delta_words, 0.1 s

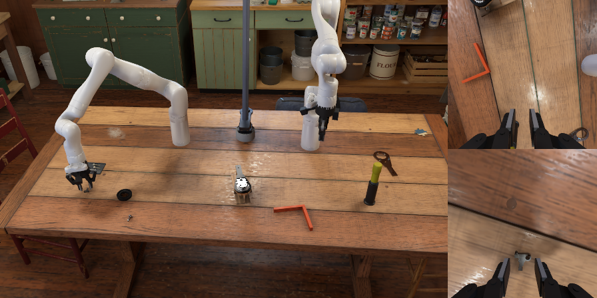R -676 1266 1432, 0 100 0, -98 0 -21, 35. L 359 1009 1414, -1 100 -1, 28 1 96, 20. Camera 2060, -2 60 80, 100 4 0

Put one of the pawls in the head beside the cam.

R left 1 down 3 near 1 tipaway 0 L right 0
